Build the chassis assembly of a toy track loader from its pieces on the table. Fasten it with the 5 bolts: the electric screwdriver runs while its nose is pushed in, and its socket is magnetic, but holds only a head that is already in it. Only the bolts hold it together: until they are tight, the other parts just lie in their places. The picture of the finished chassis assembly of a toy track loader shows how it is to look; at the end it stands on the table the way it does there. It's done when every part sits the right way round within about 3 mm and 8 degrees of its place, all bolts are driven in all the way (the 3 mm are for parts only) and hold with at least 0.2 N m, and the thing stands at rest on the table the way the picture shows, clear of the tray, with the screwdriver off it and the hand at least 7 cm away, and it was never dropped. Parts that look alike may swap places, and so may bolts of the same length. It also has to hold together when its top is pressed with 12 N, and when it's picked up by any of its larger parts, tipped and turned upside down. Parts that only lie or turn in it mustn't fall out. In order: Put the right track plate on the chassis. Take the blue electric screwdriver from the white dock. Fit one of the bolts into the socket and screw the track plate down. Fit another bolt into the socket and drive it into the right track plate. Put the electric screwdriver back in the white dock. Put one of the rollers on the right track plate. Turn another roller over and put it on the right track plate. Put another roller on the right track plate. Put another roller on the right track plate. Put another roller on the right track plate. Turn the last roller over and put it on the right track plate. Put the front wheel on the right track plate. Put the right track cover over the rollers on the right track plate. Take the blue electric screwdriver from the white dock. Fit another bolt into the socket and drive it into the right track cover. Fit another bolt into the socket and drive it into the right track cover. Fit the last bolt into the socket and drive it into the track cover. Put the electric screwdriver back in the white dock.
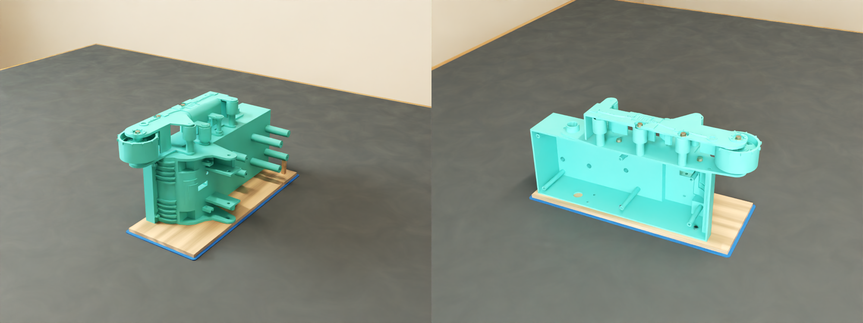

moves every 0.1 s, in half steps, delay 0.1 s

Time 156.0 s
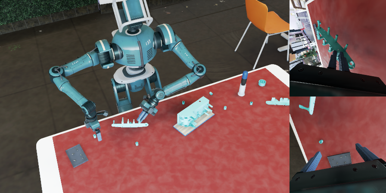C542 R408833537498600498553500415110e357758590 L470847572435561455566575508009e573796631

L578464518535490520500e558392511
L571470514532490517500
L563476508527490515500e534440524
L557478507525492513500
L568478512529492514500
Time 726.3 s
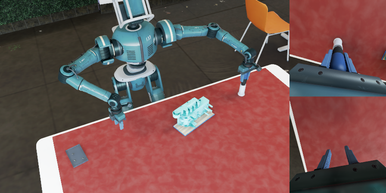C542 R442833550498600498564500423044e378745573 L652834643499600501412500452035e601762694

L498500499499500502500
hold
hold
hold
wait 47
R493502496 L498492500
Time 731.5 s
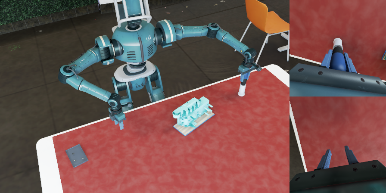C542 R442833550498600498564500423044e378745573 L652834643499600501412499452035e601762694

R483504495500502500492 L498482500
R464508489500504500500 L498460500
R442512482500506498486e455526530 L500436498
R421516476500508498500 L500420500
R404520469500510500493 L498410500
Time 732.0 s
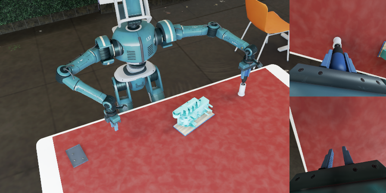C542 R433835547498600499562500421029e372747576 L652825643498600501412499452035e601760695

R399518464500512500500 L485414495500504502500
R395518463500512500492 L466422485499508504500
R397518465500510500500 L440432474496512507500
R399520466500510502497 L417442467494516511500
R405522467500512502500 L405454463493520513500
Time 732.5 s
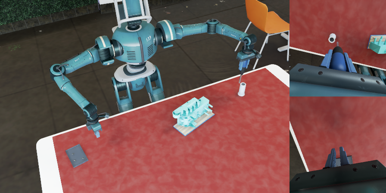C542 R406840538498600499553500415011e360752588 L642805639495600500410495457035e601756698

R407526467500512500500 L400464460493522513500
R406532469500510500500 L396468459491522513500
R404540469498510500500 L394470459491522513500
R409546474498510500500 L394474459491522513500
R421552478500510502500 L393478454491522513500
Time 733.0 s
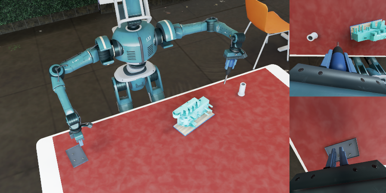C542 R381849529499600499545500410011e357755591 L616796629484599495404484477035e600754701

R444552483500506502500 L393480454489522512500
R465550489500504500500 L390482456489522514500e504504478
R483540495 L390484458489522514500
R495526497 L388486457489520512500
R500514500 L389488455487520512500
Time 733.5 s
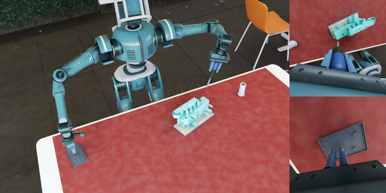C542 R370861526499600500541500409011e362760586 L585791616472595490404472500035e602757694

L390484456487522512500e505518452
Re497504504 L398484459488520510500
L406484461488518510500e503518445
L423486468490514508500
L449488478493510507500
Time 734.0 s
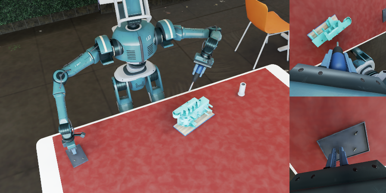C542 R370862526498600500541500409011e361760586 L559787606462592486408465519035e602762680

L474494489
hold
hold
hold
hold
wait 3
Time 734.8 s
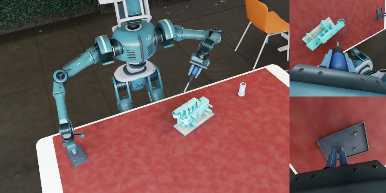C542 R370862526498600500541500409011e361760586 L556787604460591486409464521035e602762678

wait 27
R500504498
R498508498
R500510498
R500510500
R502508500 L500498500
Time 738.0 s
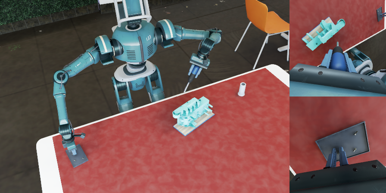C542 R370864526498600500541500409011e362761585 L556787604460591486409464521035e602762678

R500508500
R500506498
R500504500
R500502500
R498502500500500500489
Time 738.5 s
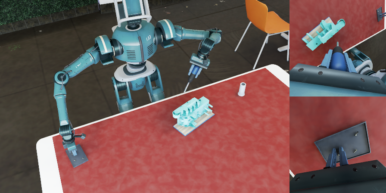C542 R370865526498600499541500409011e363762585 L556787604460591485409464521035e602762678

hold
hold
hold
R500502502
hold
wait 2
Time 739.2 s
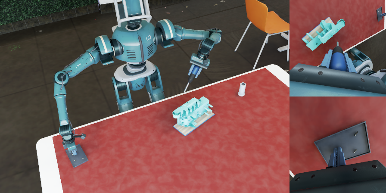C542 R370865526498600499541500409002e363762585 L556787604460591486409464521035e602762678

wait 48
R500498502 L491500496498502500500
R500492502500502500500 L479500492
R508480502502508500500 L458502484494502501500
R520468504504516499500 L436502473489504502500
R539462510509532498500 L415502467488504500500
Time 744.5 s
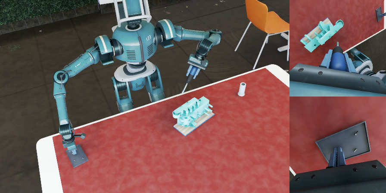C542 R371863526498600500538501408002e362761586 L551787602460590484409464523035e602764675

R556460515515546497500 L400502460488506500500e487516422
R573464521519556498500e509484487 L392502458485506501500
R579468522520560500500 L393504463484506501500
R585472525522564502500 L393506464484506501500
R586478527522564502500 L391508462485506501500
